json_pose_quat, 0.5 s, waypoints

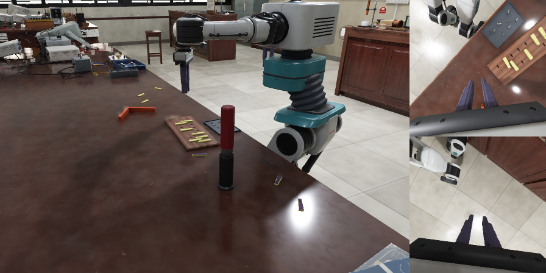R 401 -325 118, 0 0 -100, 99 12 0, 27. L 357 360 114, -1 -1 -100, -56 83 0, 23. Base. Camera -663 1258 489, 65 -65 -40, -71 -71 0
{"right": {"position": [0.401, -0.325, 0.118], "rotation": [0.000, -0.663, -0.748, 0.001], "gripper": 0.027}, "left": {"position": [0.357, 0.360, 0.114], "rotation": [0.005, 0.290, -0.957, 0.004], "gripper": 0.023}, "base": [0.000, 0.000, 0.000]}

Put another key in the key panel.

{"right": {"position": [0.408, -0.315, 0.118], "rotation": [0.001, -0.655, -0.756, 0.000]}, "left": {"position": [0.349, 0.368, 0.114], "rotation": [0.005, 0.302, -0.953, 0.002]}, "base": [0.000, 0.000, 0.312]}
